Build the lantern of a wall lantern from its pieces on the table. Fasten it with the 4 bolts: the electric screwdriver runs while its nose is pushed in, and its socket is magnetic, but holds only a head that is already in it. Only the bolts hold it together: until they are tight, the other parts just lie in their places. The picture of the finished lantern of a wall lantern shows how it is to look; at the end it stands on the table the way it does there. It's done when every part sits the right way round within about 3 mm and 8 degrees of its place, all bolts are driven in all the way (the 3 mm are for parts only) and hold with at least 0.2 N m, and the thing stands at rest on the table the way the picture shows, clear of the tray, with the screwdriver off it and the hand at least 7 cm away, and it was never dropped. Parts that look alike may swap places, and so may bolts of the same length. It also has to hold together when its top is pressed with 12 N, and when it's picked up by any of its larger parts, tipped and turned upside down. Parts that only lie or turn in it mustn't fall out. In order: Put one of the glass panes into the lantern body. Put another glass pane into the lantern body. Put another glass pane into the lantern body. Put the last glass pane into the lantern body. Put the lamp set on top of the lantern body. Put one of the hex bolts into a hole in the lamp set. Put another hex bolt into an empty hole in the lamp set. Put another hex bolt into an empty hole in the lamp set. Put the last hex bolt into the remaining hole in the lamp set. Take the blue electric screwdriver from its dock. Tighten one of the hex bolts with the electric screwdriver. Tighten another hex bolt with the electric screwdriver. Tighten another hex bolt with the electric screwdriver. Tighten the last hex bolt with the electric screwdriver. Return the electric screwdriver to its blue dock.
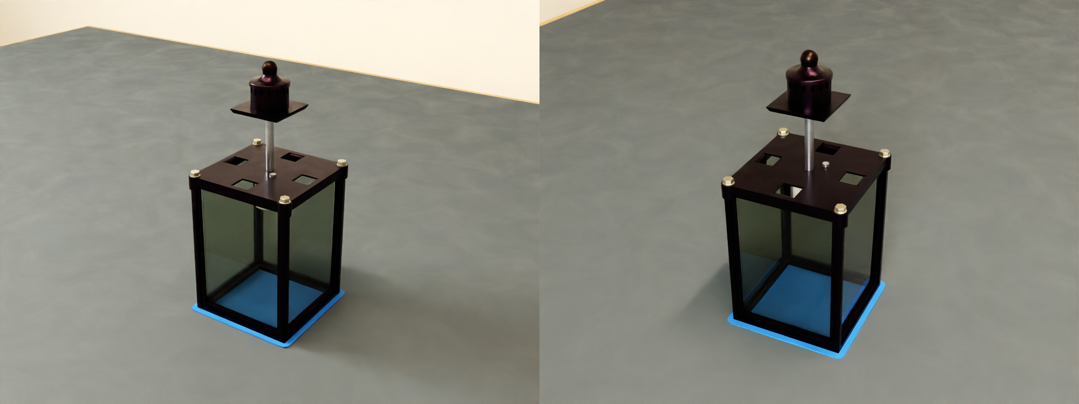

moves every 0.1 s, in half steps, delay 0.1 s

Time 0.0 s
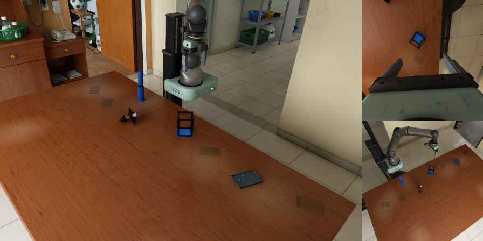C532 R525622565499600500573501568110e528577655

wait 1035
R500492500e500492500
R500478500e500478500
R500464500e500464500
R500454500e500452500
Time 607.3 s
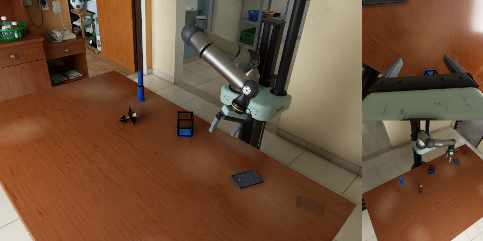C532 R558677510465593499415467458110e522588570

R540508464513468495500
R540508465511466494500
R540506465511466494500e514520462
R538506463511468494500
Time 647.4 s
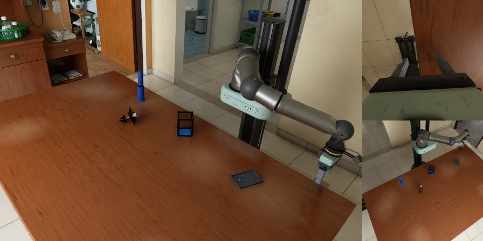C532 R656698470496600495427494432052e583622517

R523502525477500524474
R521502525476500526500
R518502522476500526500
R513500515476500526500e553486499
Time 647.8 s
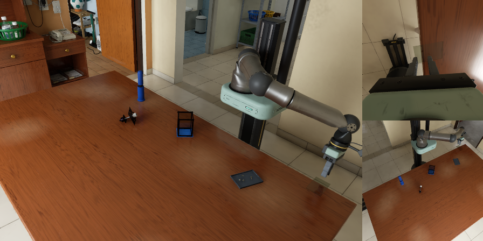C532 R660699475480596479430471434026e594616516

R510498510476500526500
R505498507476500526500
R503498505476500526500
R504500503476500526500
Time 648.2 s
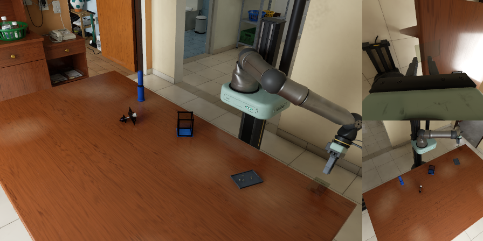C532 R662698477462585463438447442026e606614517

R505502503476500526500
R507504504479500524500
R507508506479498524500
R507510508476498526500
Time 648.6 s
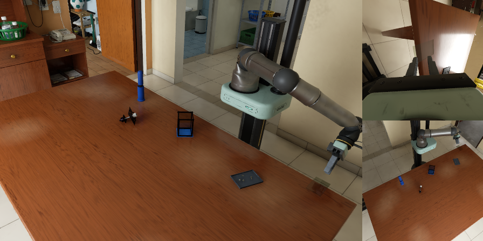C532 R663699478448568449450427453026e619616519

R507510508476500526500
R505512507476500526500e571518521
R505512505476500526500e578514529
R507512506476500526500e577520532
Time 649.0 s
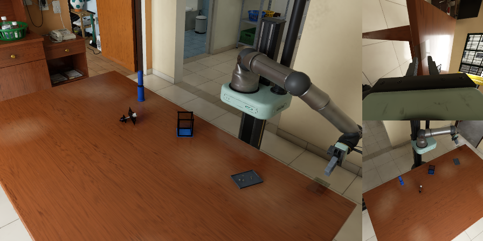C532 R665702479435543437469410470026e635620523

R505514505476500526500e573528534
R503516505477500524500e570534535
R503518505477500524500e566542538
R498520498479500524500e557550539
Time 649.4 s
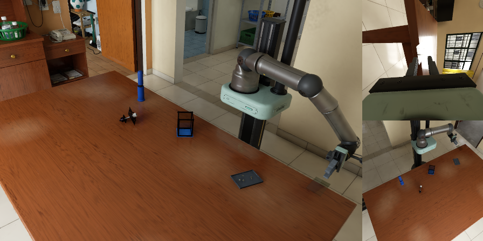C532 R666705481429518431487402488026e650628531

R492518488479500524500e546552536
R485510483484498517500e531534527
R481510484e518512514
R479500481498500502500
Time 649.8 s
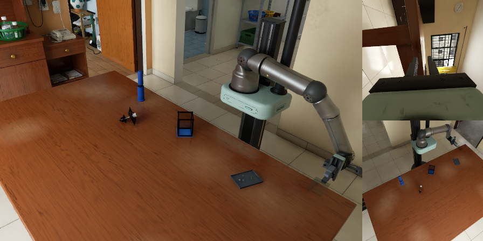C532 R663708477428501430500400499026e657634537

R481504484e504496501
R486502489
hold
hold
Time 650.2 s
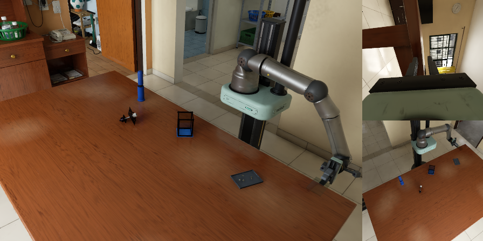C532 R660708475428500430500400499026e658634537

hold
hold
hold
hold
hold
R500500500500500500474
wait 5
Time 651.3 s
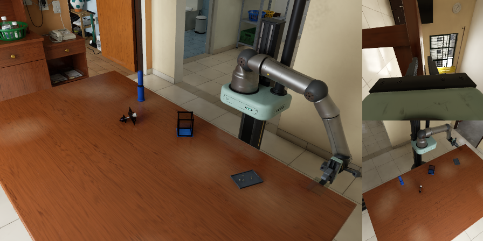C532 R660708475428501430500400499001e658634537

hold
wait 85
R500498500
R502482500
R504462503e505458503
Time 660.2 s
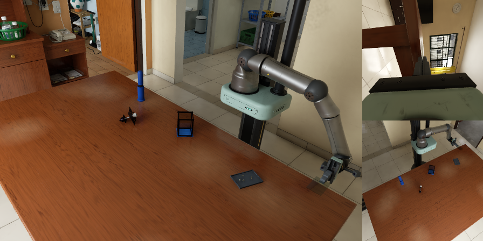C532 R660707475428501430500400499000e658632537

R495442497502500492500e505426503
R484428487502500482500
R471432473503500474500
R458450467505500468500
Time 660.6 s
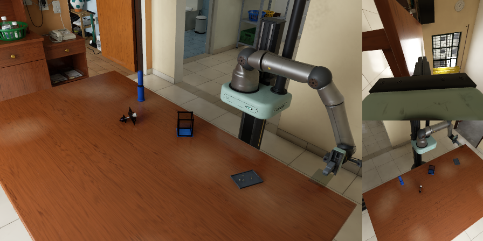C532 R655692471430513430485401497000e654613535

R452452463505500464500
R450452465505500464500
R445454468503502464500
R441456471505504464500
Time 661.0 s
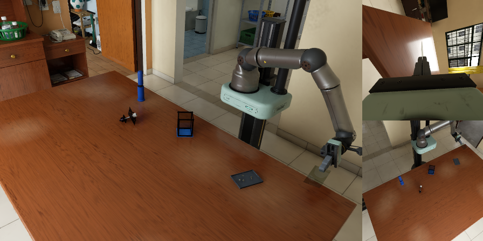C532 R644681464436534431458409494000e638592531

R434458472505504464500
R430460473505506464500
R425460478505508466500
R422460484505508466500
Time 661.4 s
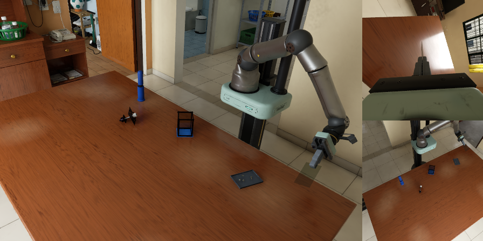C532 R630674459443551435438422493000e618576533

R417462489505508466500e415438535
R409466493505510466500
R410468502505510468500
R408468509504512470500
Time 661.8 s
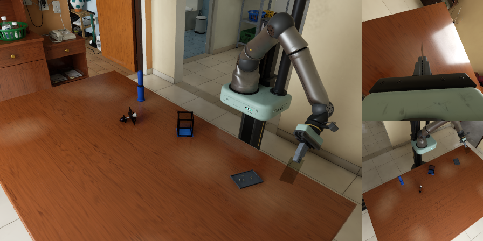C532 R608665458455568442418443496000e600563541

R409474516506512473500
R410476518506512473500
R412480522505514475500
R412484529505514475500
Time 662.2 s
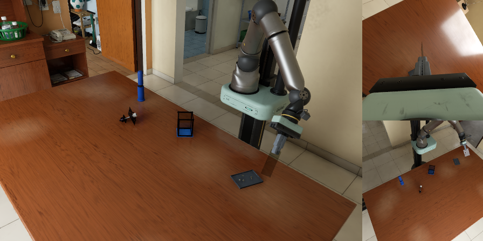C532 R590661462463577448409458502000e586554552

R411486536505514477500
R409482542505516478500
R414486547506516479500
R416490550506514479500
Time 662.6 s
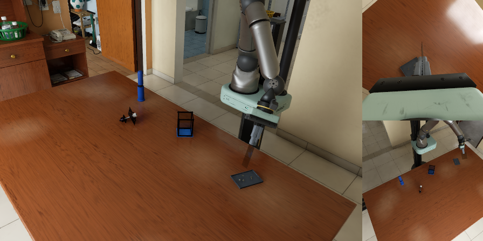C532 R568657473473586456404477513000e575548563

R421490557506514479500
R426488562506516481500e451486559
R429490567506518483500
R428492569506518483500
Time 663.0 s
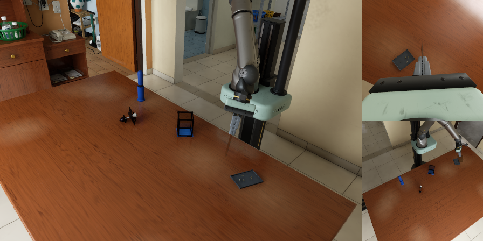C532 R554655485480590461403489523000e565545576

R431494573506518483500
R435498578506518483500
R440498581505518485500
R444498584505518485500
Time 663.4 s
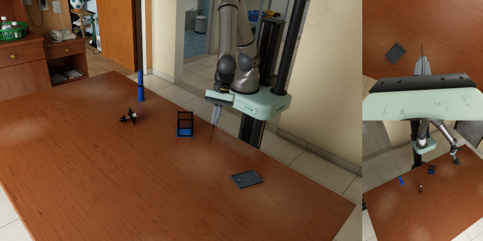C532 R538654504488594468407501538000e559543590

R449502585505520485500e467502571
R451504586505520485500e455512578
R452504590505522485500e460514584
R458504593505524487500e470512584
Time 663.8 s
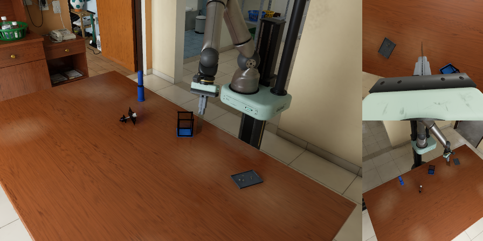C532 R529655522493596472414509550000e551545607

R464504595505524487500
R466504595505524487500e489512581
R472506594505528487500e496512579
R476508595505530487500e502512578
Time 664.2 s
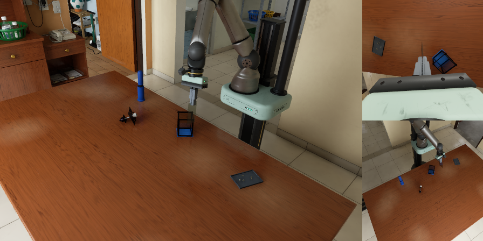C532 R521655543498597476427515567000e549547625

R483510588504532489500e508508567
R485512583502532490500
R490512567502528492500e516502540
R494508548503522495500e507508536
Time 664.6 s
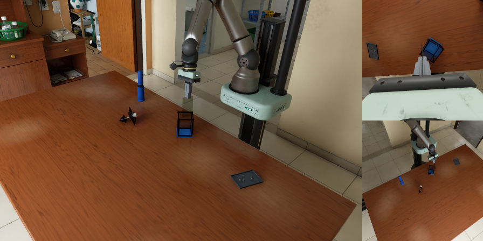C532 R518658561500597478446519582000e552548638

R497504526503512496500
hold
R500500500
hold
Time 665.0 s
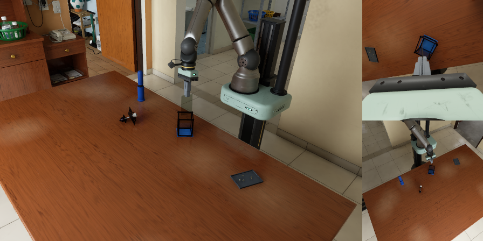C532 R518658564500598479451518585000e552549641

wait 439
R500502500
R498514500498500500500
R495528497496502501500
R495538495496510499500
